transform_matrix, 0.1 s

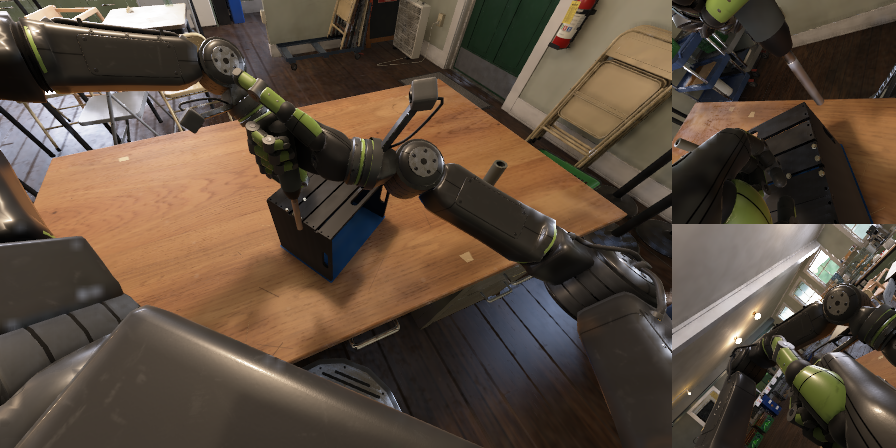R 264 213 431, -82 57 9, 57 80 17, 0, tips 64 95 80, 22 34 62, 5 32 58, -11 29 54, -28 42 70. L 408 251 236, 0 7 -100, 4 100 7, 2, tips 18 -34 106, 19 -60 108, 6 -44 73, -10 -41 63, -21 -39 58. Base. Camera 92 28 607, 56 20 -81, 35 -94 0
right matrix: -0.021 0.572 -0.820 0.264 -0.188 0.803 0.565 0.213 0.982 0.166 0.091 0.431; gripper: 0.000; thumb: 0.064 0.095 0.080; index: 0.022 0.034 0.062; middle: 0.005 0.032 0.058; ring: -0.011 0.029 0.054; little: -0.028 0.042 0.070
left matrix: -0.999 0.042 -0.002 0.408 0.042 0.997 0.068 0.251 0.005 0.068 -0.998 0.236; gripper: 0.002; thumb: 0.018 -0.034 0.106; index: 0.019 -0.060 0.108; middle: 0.006 -0.044 0.073; ring: -0.010 -0.041 0.063; little: -0.021 -0.039 0.058
base: 0.000 0.000 0.000

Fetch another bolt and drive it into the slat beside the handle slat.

right matrix: -0.025 0.595 -0.804 0.281 -0.187 0.787 0.588 0.220 0.982 0.165 0.092 0.431; index: 0.022 0.036 0.062; middle: 0.005 0.035 0.056; ring: -0.012 0.032 0.051; little: -0.028 0.042 0.069
left matrix: -0.972 -0.234 -0.012 0.410 -0.234 0.968 0.092 0.280 -0.010 0.092 -0.996 0.248; thumb: 0.017 -0.035 0.107; index: 0.019 -0.060 0.109; ring: -0.010 -0.041 0.064; little: -0.021 -0.039 0.060
